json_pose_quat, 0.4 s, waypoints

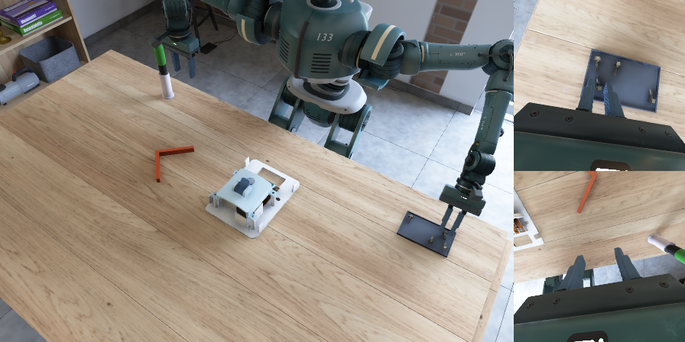R 329 -310 266, 0 0 -100, 0 -100 0, 53. L 241 584 26, 61 4 -79, 6 -100 0, 18. Base. Camera 1103 511 1027, -55 -38 -75, -57 82 0
{"right": {"position": [0.329, -0.310, 0.266], "rotation": [0.000, -1.000, 0.002, -0.001], "gripper": 0.053}, "left": {"position": [0.241, 0.584, 0.026], "rotation": [0.011, -0.947, -0.027, -0.320], "gripper": 0.018}, "base": [0.000, 0.000, 0.000]}

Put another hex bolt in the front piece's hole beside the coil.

{"right": {"rotation": [0.000, -1.000, 0.002, 0.000]}, "left": {"position": [0.243, 0.584, 0.029], "rotation": [0.027, -0.942, -0.081, -0.323]}}
